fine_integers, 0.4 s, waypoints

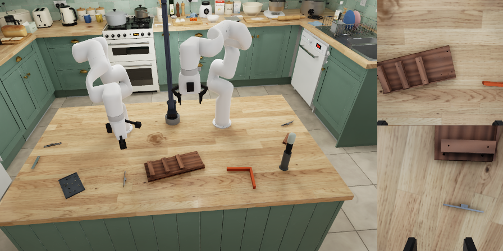R 442 -246 207, 0 0 -100, 96 27 0, 44. L 378 103 381, 0 0 -100, 0 100 0, 89. Camera 1444 44 1028, -80 4 -60, 7 100 -3
44208,-24600,20654,-19029,-24968,41,4436,37801,10300,38124,-6,31382,-10,8900

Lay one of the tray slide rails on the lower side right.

45640,-25007,17762,-24851,-19240,1,4436,37803,10293,38127,-3,31381,-14,8900
